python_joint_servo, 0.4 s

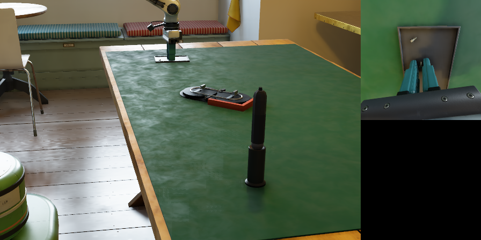R joints -75 83 121 79 91 59 168, 748 415 15, 0 0 -100, -9 100 0, 12. Torso joints 432. Base. Camera 336 -1912 578, 18 92 -34, 98 -19 0
arm.servo_j([-1.301, 1.456, 2.109, 1.380, 1.592, 1.023, 2.931])
arm.gripper.move(0.012)
torso.move(0.432)
base.move(0.000, 0.000, 0.000)

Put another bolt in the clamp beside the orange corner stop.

arm.servo_j([-1.301, 1.456, 2.108, 1.380, 1.591, 1.024, 2.931])
arm.gripper.move(0.006)
